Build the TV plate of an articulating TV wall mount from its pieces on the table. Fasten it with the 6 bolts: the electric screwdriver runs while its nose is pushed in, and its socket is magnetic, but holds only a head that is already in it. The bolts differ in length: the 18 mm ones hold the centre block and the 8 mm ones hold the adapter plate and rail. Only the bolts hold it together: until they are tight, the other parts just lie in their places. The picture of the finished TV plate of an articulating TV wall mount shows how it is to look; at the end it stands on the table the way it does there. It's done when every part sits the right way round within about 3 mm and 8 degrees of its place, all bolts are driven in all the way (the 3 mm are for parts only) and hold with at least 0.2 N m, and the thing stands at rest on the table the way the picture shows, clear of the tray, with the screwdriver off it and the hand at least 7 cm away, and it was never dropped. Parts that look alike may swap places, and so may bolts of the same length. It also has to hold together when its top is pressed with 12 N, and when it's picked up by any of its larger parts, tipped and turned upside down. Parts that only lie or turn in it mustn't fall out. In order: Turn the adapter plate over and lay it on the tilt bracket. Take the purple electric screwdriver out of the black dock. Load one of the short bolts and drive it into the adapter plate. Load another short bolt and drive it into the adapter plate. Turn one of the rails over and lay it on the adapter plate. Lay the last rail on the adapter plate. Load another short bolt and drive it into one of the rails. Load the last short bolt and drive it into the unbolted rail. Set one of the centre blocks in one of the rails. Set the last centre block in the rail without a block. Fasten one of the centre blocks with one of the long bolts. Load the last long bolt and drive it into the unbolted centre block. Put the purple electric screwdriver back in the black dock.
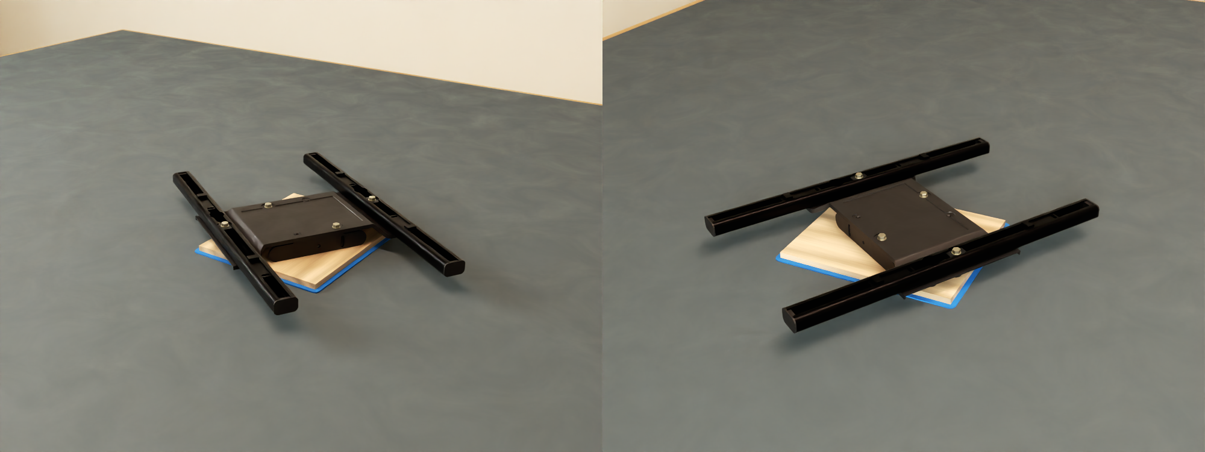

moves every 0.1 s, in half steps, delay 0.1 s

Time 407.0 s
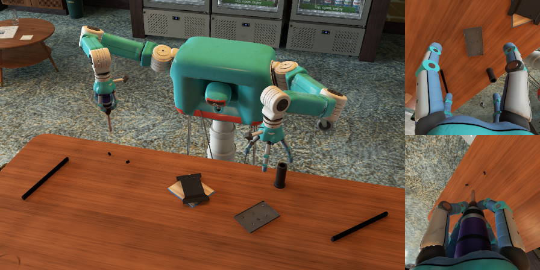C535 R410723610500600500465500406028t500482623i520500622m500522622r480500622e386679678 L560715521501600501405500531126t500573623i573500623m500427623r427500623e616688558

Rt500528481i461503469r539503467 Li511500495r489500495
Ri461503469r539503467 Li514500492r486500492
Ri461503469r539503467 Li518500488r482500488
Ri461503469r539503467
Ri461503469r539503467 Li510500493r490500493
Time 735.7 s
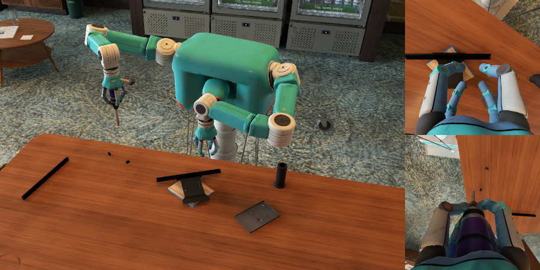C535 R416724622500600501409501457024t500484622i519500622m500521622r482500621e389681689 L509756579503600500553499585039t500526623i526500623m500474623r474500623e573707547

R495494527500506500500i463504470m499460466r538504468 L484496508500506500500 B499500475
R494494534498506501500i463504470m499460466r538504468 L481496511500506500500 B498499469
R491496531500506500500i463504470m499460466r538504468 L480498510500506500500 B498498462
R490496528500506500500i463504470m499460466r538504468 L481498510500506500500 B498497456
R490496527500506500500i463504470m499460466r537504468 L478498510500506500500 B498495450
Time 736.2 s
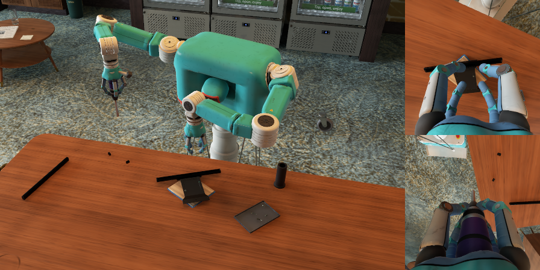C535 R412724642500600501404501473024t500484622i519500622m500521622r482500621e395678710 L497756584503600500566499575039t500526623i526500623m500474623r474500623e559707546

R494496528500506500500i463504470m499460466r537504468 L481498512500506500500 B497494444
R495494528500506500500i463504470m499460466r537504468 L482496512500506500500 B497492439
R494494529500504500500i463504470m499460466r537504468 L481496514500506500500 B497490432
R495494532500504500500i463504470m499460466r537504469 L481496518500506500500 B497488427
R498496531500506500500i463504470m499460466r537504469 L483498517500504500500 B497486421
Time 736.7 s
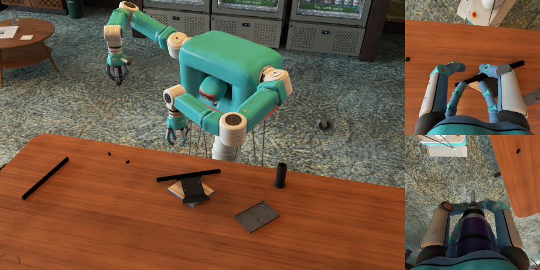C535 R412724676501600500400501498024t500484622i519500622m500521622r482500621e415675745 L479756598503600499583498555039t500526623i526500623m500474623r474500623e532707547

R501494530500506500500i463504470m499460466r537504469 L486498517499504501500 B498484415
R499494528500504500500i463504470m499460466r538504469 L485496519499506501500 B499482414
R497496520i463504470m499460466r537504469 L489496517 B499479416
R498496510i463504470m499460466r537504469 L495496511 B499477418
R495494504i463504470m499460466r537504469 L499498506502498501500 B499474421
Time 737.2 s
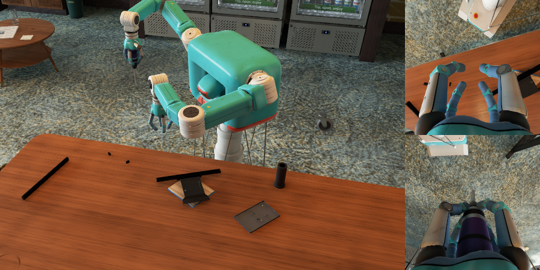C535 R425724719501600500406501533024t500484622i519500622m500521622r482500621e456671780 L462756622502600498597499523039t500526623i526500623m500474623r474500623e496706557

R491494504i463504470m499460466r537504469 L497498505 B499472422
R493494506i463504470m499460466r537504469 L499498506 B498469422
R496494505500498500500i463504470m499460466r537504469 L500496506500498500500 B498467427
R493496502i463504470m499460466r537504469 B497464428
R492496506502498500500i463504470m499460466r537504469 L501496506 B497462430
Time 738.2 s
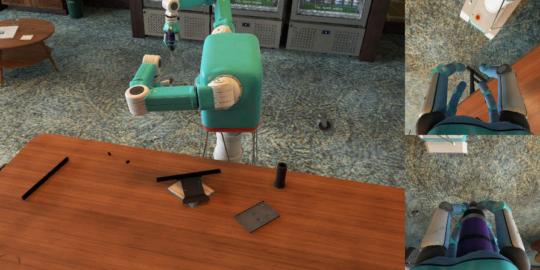C535 R469724769500600500435500576024t500484622i519500622m500521622r482500621e531672801 L451756667501600497596498471039t500526623i526500623m500474623r474500623e445707595

R484496499500496500500i463504470m499460466r537504469 L502498496500496500500 B496448465
R483496496500494500500i463504470m499460466r537504469 L501498494500494500500 B496446471
R479494493500494500500i463504470m499460466r537504469 L500498490500494500500 B495445477
R479494496500494500500i463504470m499460466r537504469 L500496490500494500500 B495443484
R485494495i463504470m499460466r537504469 L500496490 B495443482
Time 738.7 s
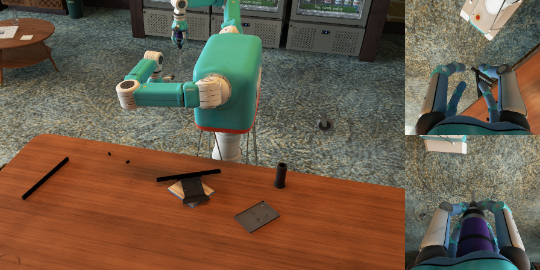C535 R476724775500600499441501581024t500484622i519500622m500521622r482500621e545675801 L452756675501600497593498464039t500526623i526500623m500474623r474500623e435707606

Ri463504470m499460466r537504469 L503496495500498500500 B495443482
R502496498500498500500i463504470m499460466r537504469 L506496499500498500500 B497442487
R497496496i463504470m499460466r537504469 L503496495 B505442488
R489496496500496500500i463504470m499460466r537504469 L499498494500496500500 B519441502
R460498490500492500500i463504470m499460466r537504469 L487500483500492500500 B532442519
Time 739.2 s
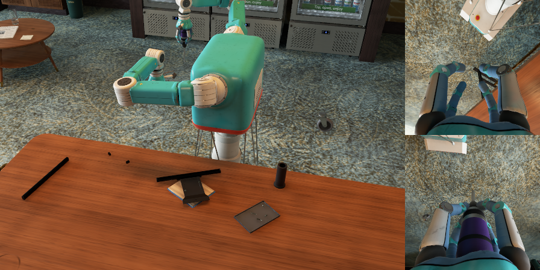C535 R482724779500600499445501584024t500484622i519500622m500521622r482500621e551676800 L452755680500600497591499459039t500526623i526500623m500474623r474500623e430707612

R447498479502490499500i463504470m499460466r537504469 L484502471500490500500 B542443522
R466494482502492499500i463504470m499460466r537504469 L493498475500492500500 B551444522
R487494491i463504470m499460466r537504469 L501496487 B558445523
R495494495i463504470m499460466r537504469 L498496492500498500500 B563446523
R494496493i463504470m499460466r537504469 L496498493 B563447523
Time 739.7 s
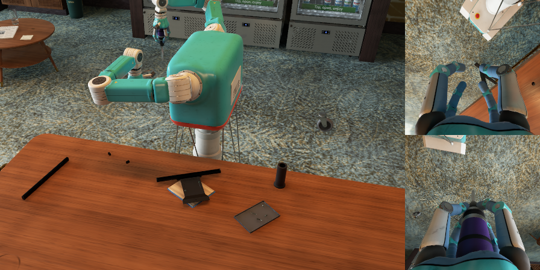C535 R449724783500600500440500580024t500484622i519500622m500521622r482500621e519680808 L425756683500600497594499465039t500526623i526500623m500474623r474500623e405707615

R498494494i463504470m499460466r537504469 L500496494 B560448523
R505492495i463504470m499460466r537504469 L505494495 B554449523
R504492493i463504470m499460466r537504469 L504496493 B546450523
R500496494i463504470m499460466r537504469 L500498494 B535450524
R502496493i463504470m499460466r537504469 L502496493 B522450524
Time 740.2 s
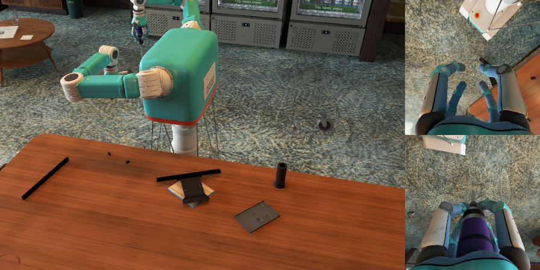C535 R421724790501600500440501580024t500484622i519500622m500521622r482500621e490681817 L398756689501600497594498465039t500526623i526500623m500474623r474500623e377707621

R507492494i463504470m499460466r537504469 L507494494
R505492495i463504470m499460466r537504469
R503494495i463504470m499460466r537504469 L500498498
R525498513500506500500i463504470m499460466r537504469 L502498516500506500500
R539496518498508500500i463504470m499460466r537504469 L508496525500508500500
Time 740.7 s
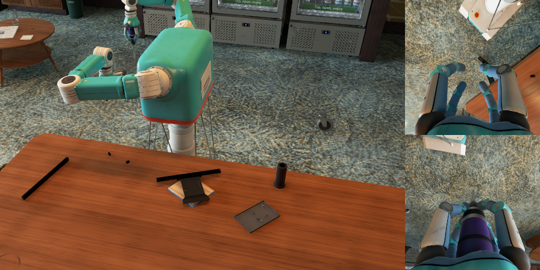C535 R413724787501600500437500577024t500484622i519500622m500521622r482500621e477681819 L394756686501600497595499469039t500526623i526500623m500474623r474500623e375707617

R529494510i463504470m499460466r537504469 L507496515500506500500
R508494500500502500500i463504470m499460466r537504469 L502498501
R497496497i463504470m499460466r537504469 L499500496e500510498
R495496497i463504470m499460466r537504469 L501498496500498500500
R498494499500498500500i463504470m499460466r537504469
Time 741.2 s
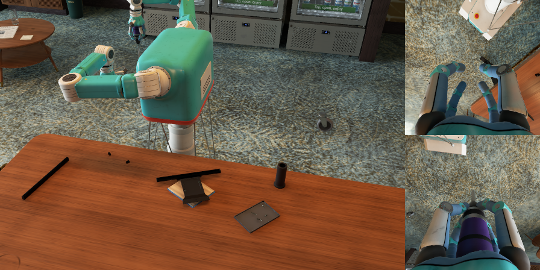C535 R419725790501600500440501580024t500484622i519500622m500521622r482500621e485679819 L395756689501600497594498465039t500526623i526500623m500474623r474500623e375707621

R504494499500500500500i463504470m499460466r537504469 L502496500500500500500 B500500500
Ri463504470m499460466r537504469 L502500500500502500500
R506496501i463504470m499460466r537504469 L504498501
Ri463504470m499460466r537504469 L500498500 E501500
Ri463504470m499460466r537504469 E516500
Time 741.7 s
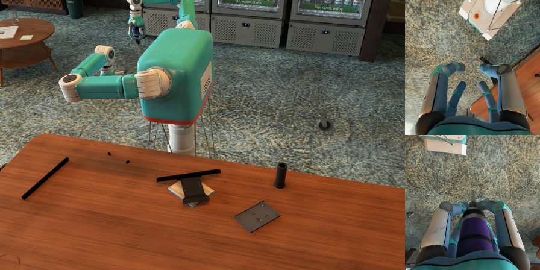C535 R419725790501600499440501580024t500484622i519500622m500521622r482500621e484679819 L395756689501600497594498465039t500526623i526500623m500474623r474500623e375708621

Ri463504470m499460466r537504469 E544500
Ri463504470m499460466r537504469 E578500
Ri463504470m499460466r537504469 L502496500 E606500
R502494500i463504470m499460466r537504469 E620500
Ri463504470m499460466r537504469 E617500
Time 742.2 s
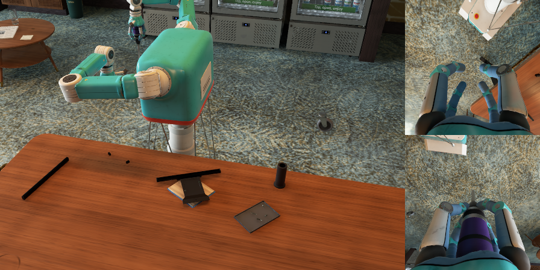C535 R418725790501600499440501580024t500484622i519500622m500521622r482500621e484679819 L395756689501600497594498465039t500526623i526500623m500474623r474500623e375708621

Ri463504470m499460466r537504469 E597500
Ri463504470m499460466r537504469 E564500
Ri463504470m499460466r537504469
Ri463504470m499460466r537504470
R501494498i463504470m499460466r537504470
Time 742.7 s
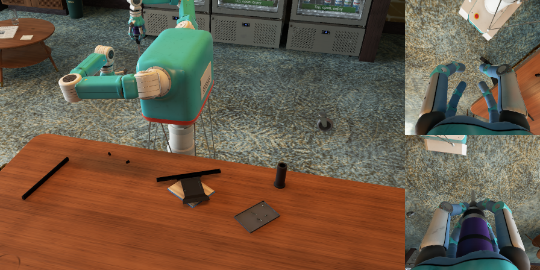C535 R419725790501600499440501580024t500484622i519500622m500521622r482500621e485679819 L395756690501600497593498465039t500526623i526500623m500474623r474500623e375708622

Ri463504470m499460466r537504470 L501496498
Ri463504470m499460466r537504470
R501494498i463504470m499460466r537504470
Ri463504470m499460466r537504470
Ri463504470m499460466r537504470
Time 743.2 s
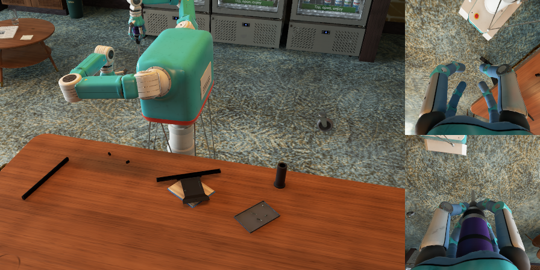C535 R419725790501600499440501580024t500484622i519500622m500521622r482500621e485680819 L395756690501600497593498464039t500526623i526500623m500474623r474500623e375708621

Ri463504470m499460466r537504470
Ri463504470m499460466r537504470
Ri463504470m499460466r537504470
Ri463504470m499460466r537504470
Ri463504470m499460466r537504470
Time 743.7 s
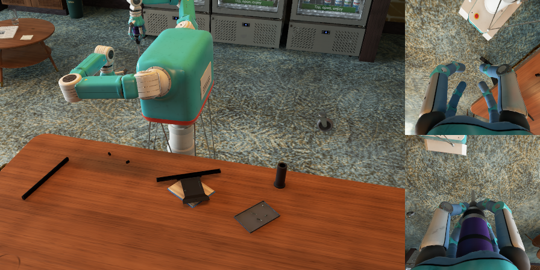C535 R419725790501600499440501580024t500484622i519500622m500521622r482500621e484680819 L395756690501600497593498464039t500526623i526500623m500474623r474500623e375708621

Ri463504470m499460466r537504470
Ri463504470m499460466r537504470
Ri463504470m499460466r537504470
Ri463504470m499460466r537504470
Ri463504470m499460466r537504470
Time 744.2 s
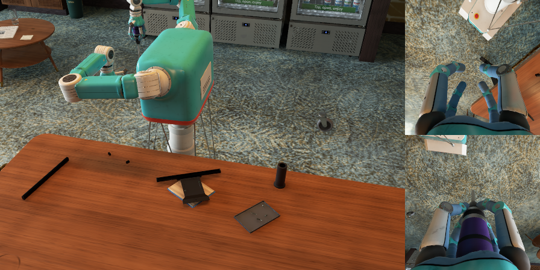C535 R419725790501600499440501580024t500484622i519500622m500521622r482500621e485680819 L395756690501600497593498464039t500526623i526500623m500474623r474500623e375708621

Ri463504470m499460466r537504470
Ri463504470m499460466r537504470
Ri463504470m499460466r537504470
Ri463504470m499460466r537504470
Ri463504470m499460466r537504470
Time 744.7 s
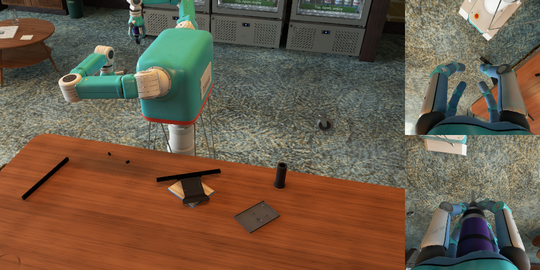C535 R419725790501600499440501580024t500484622i519500622m500521622r482500621e485680819 L395756690501600497593498464039t500526623i526500623m500474623r474500623e375708621

Ri463504470m499460466r537504470
Ri463504470m499460466r537504470
Ri463504470m499460466r537504470
Ri463504470m499460466r537504470
Ri463504470m499460466r537504470
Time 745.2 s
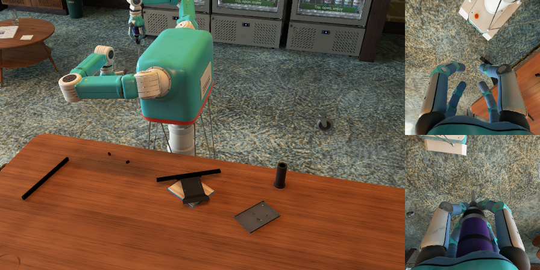C535 R419725790501600499440501580024t500484622i519500622m500521622r482500621e485680819 L395756690501600497593498464039t500526623i526500623m500474623r474500623e375708621

Ri463504470m499460466r537504470
Ri463504470m499460466r537504470
Ri463504470m499460466r537504470
Ri463504470m499460466r537504470
Ri463504470m499460466r537504470
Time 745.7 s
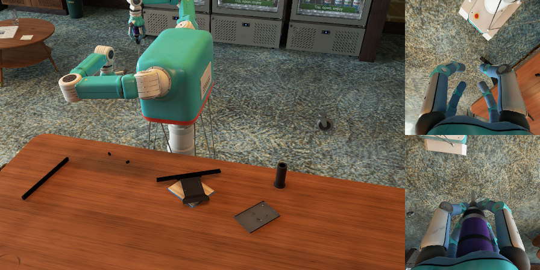C535 R419725790501600499440501580024t500484622i519500622m500521622r482500621e485680819 L395756690501600497593498464039t500526623i526500623m500474623r474500623e375708621

Ri463504470m499460466r537504470
Ri463504470m499460466r537504470
Ri463504470m499460466r537504470
Ri463504470m499460466r537504470
Rt500524484i463504470m499460466r537504470
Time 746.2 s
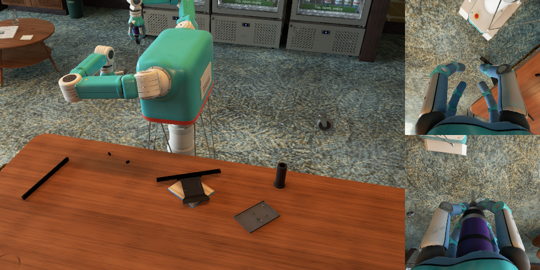C535 R419725790501600499440501580024t500484622i519500622m500521622r482500621e485680819 L395756690501600497593498464039t500526623i526500623m500474623r474500623e375708621

Ri463504470m499460466r537504470
Ri463504470m499460466r537504470
Ri463504470m499460466r537504470
Ri463504470m499460466r537504470
Ri463504470m499460466r537504470
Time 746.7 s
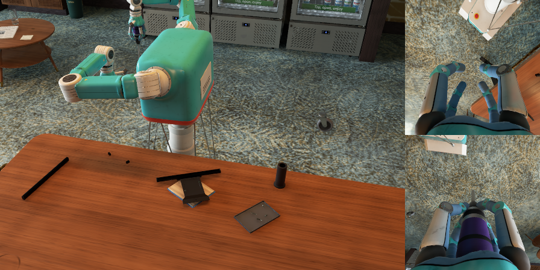C535 R419725790501600499440501580024t500484622i519500622m500521622r482500621e485680819 L395756690501600497593498464039t500526623i526500623m500474623r474500623e375708621

Ri463504470m499460466r537504470
Ri463504470m499460466r537504470
Ri463504469m499460466r537504470
Ri463504469m499460466r537504470
Ri463504469m499460466r537504470
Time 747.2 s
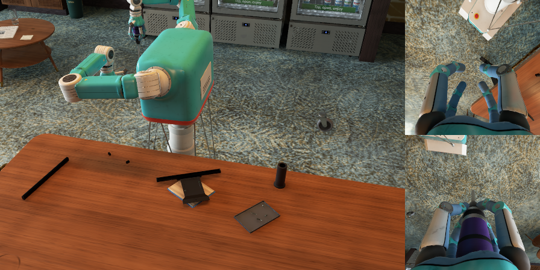C535 R419725790501600499440501580024t500484622i519500622m500521622r482500621e485680819 L395756690501600497593498464039t500526623i526500623m500474623r474500623e375708621

Ri463504470m499460466r537504470
Ri463504470m499460466r537504470
Ri463504470m499460466r537504470
Ri463504469m499460466r537504470
Ri463504469m499460466r537504470
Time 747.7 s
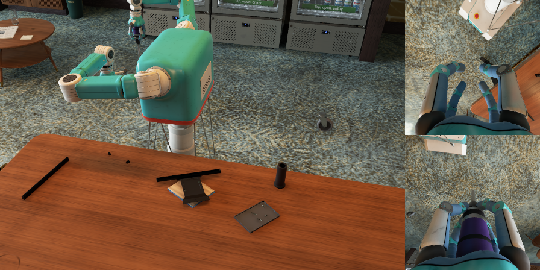C535 R419725790501600499440501580024t500484622i519500622m500521622r482500621e485680819 L395756690501600497593498464039t500526623i526500623m500474623r474500623e375708621

Ri463504469m499460466r537504470
Ri463504470m499460466r537504470
Ri463504470m499460466r537504470
Ri463504469m499460466r537504470
Ri463504469m499460466r537504470
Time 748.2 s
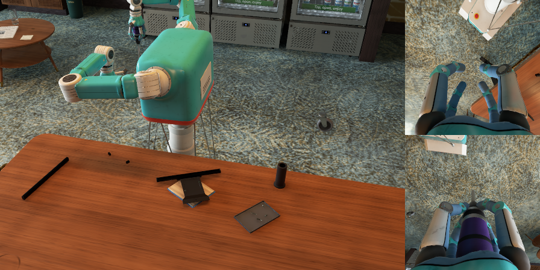C535 R419725790501600499440501580024t500484622i519500622m500521622r482500621e485680819 L395756690501600497593498464039t500526623i526500623m500474623r474500623e375708621

Ri463504469m499460466r537504470
Ri463504469m499460466r537504470
Ri463504469m499460466r537504470
Ri463504469m499460466r537504470
Ri463504469m499460466r537504470
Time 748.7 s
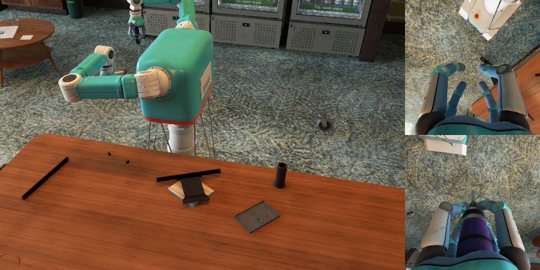C535 R419725790501600499440501580024t500484622i519500622m500521622r482500621e485680819 L395756690501600497593498464039t500526623i526500623m500474623r474500623e375708621

Ri463504469m499460466r537504470
Ri463504469m499460466r537504470
Ri463504469m499460466r537504470
Ri463504469m499460466r537504470 L501496498
Ri463504469m499460466r537504470 L496496484500492500500
Ri463504469m499460466r537504470 L488498465500480500500
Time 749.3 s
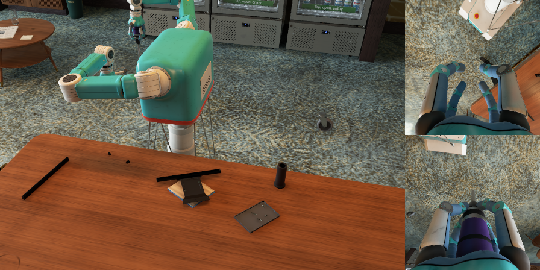C535 R419725790501600499440501580024t500484622i519500622m500521622r482500621e485680819 L395756689501600497594498465039t500526623i526500623m500474623r474500623e375708621

Ri463504469m499460466r537504470 L482500452501472503500
Ri463504469m499460466r537504470 L476500442501468503500
Ri463504469m499460466r537504470 L475500436500464500500
Ri463504469m499460466r537504470 L476500435500464500500t500501500i501500500r499500500
Ri463504469m499460466r537504470 L475500436499464502500
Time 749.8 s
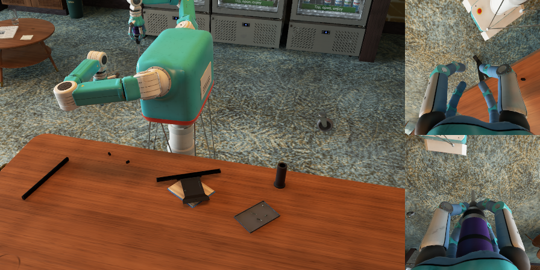C535 R419725790501600499440501580024t500484622i519500622m500521622r482500621e485680819 L388757675501600498600499493039t500526623i526500623m500474623r474500623e374709607

Ri463504469m499460466r537504470 L474498438499464502500
Ri463504469m499460466r537504470 L474498438500464500500
Ri463504469m499460466r537504470 L475498436500464500500m500499500
Ri463504469m499460466r537504470 L475498436499464502500
Ri463504469m499460466r537504470 L475498436501464503500
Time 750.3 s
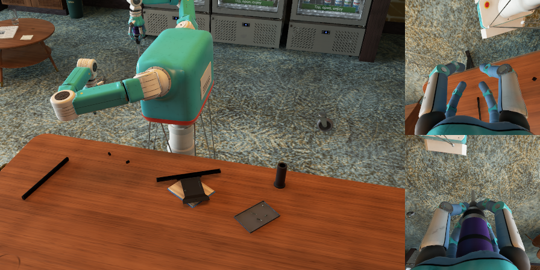C535 R419725790501600499440501580024t500484622i519500622m500521622r482500621e485680819 L381757657501600498596500528040t500527623i527500624m500474623r473500623e376708588

Ri463504469m499460466r537504470 L475498436502466501500
Ri463504469m499460466r537504470 L474498438500466500500t500501500i501500500r499500500
Ri463504469m499460466r537504470 L474498438500464500500
Ri463504469m499460466r537504470 L475500436499464502500
Ri463504469m499460466r537504470 L475500436499464502500
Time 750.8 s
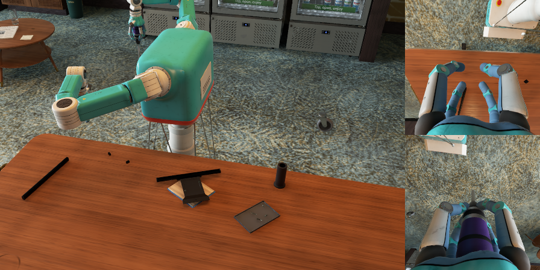C535 R419725790501600499440501580024t500484622i519500622m500521622r482500621e485680819 L373758640501600499581500558041t500527623i527500624m500473623r473500623e383706571

Ri463504469m499460466r537504470 L474498438500464500500m500499500
Ri463504469m499460466r537504470 L475498436500464500500
Ri463504469m499460466r537504470 L475500436499464502500
Ri463504469m499460466r537504470 L475500436501464503500
Ri463504469m499460466r537504470 L472500437502464501500t500501500i501500500m500499500r499500500
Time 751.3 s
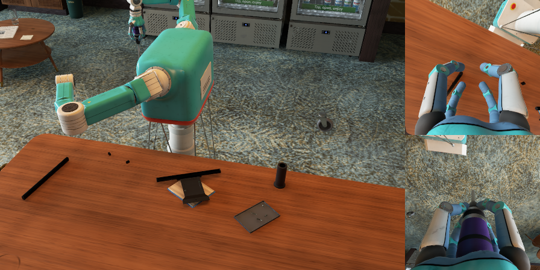C535 R419725790501600499440501580024t500484622i519500622m500521622r482500621e485680819 L366759623500600498557501582042t500528623i528500624m500472623r473500623e392703557

Ri463504469m499460466r537504470 L472498437500464500500
Ri463504469m499460466r537504470 L475498436500466500500
Ri463504469m499460466r537504470 L475498436500466500500
Ri463504469m499460466r537504470 L475498436499464502500r499500500
Ri463504469m499460466r537504470 L475500436499464502500
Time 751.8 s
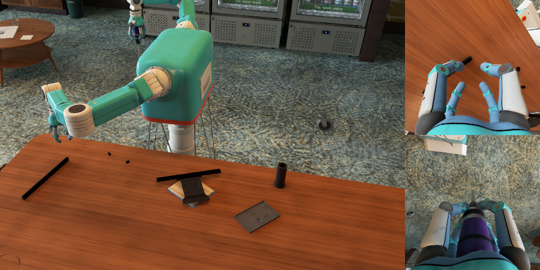C535 R419725790501600499440501580024t500484622i519500622m500521622r482500621e485680819 L358759606501600499526501597044t500528623i529500624m500471623r472500623e400699549

Ri463504469m499460466r537504470 L475500436500464500500
Ri463504469m499460466r537504470 L475498436502464501500
Ri463504469m499460466r537504470 L475498436502464501500t500501500i501500500m500499500
Ri463504469m499460466r537504470 L477500437500464500500
Ri463504469m499460466r537504470 L474500438499464502500
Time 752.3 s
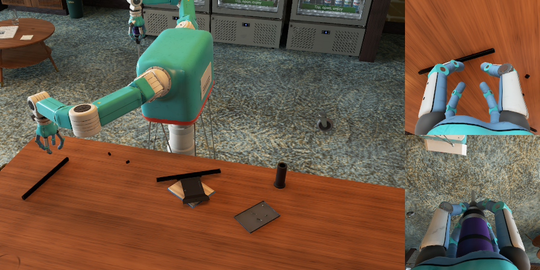C535 R419725790501600499440501580024t500484622i519500622m500521622r482500621e485680819 L351760588501600500491500600045t500529623i529500624m500471623r471500623e406696544

Ri463504469m499460466r537504470 L474504438499466502500
Ri463504469m499460466r537504470 L478510443500468500500
Ri463504469m499460466r537504470 L486522461500478500500
Ri463504469m499460466r537504470 L494532483
Ri463504469m499460466r537504470 L499522497
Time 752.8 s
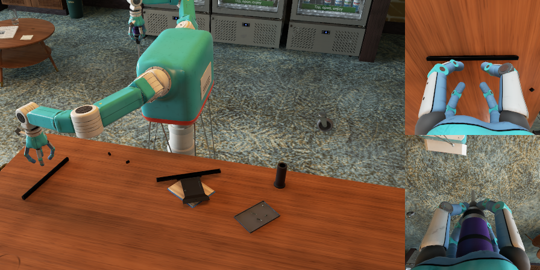C535 R419725790501600499440501580024t500484622i519500622m500521622r482500621e485680819 L345765575500600500465500594046t500529623i529500624m500470623r471500623e408696542

Ri463504469m499460466r537504470 L502506501500500500500
Ri463504469m499460466r537505470
Ri463504469m499460466r537505470
Ri463504469m499460466r537505470
Ri463504469m499460466r537505470
